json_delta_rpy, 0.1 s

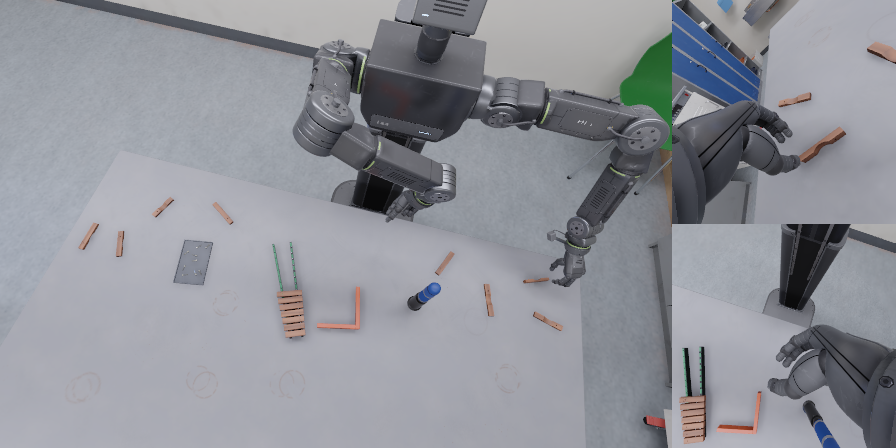R 351 18 290, 52 -43 -74, -77 14 -63, 25, tips 13 21 104, 20 58 105, 6 58 105, -8 34 55, -18 33 50. L 305 596 70, 0 0 -100, -94 -35 0, 26, tips 13 -20 105, 20 -58 106, 5 -59 106, -8 -33 56, -18 -33 50. Base. Camera 781 -70 1137, -40 -5 -92, -24 97 5

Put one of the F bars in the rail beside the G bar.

{"right": {"grip": 0.30}, "left": {"position": {"x": -0.2, "y": 0.4, "z": -11.1}}}
